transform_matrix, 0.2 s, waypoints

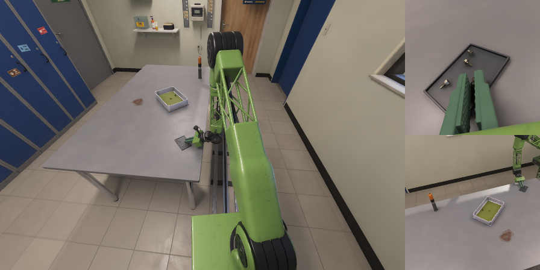R 674 268 12, 23 87 -44, 97 -26 -1, 8. Base. Head -4 46. Camera 20 189 745, 69 -5 -72, -7 -100 0
matrix: 0.120 0.966 0.229 0.674 0.426 -0.258 0.867 0.268 0.897 -0.007 -0.443 0.012; gripper: 0.008
base: 0.000 0.000 0.000
head: -0.069 0.803

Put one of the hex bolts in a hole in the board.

matrix: 0.120 0.966 0.229 0.674 0.426 -0.259 0.867 0.267 0.897 -0.007 -0.443 0.021; gripper: 0.000
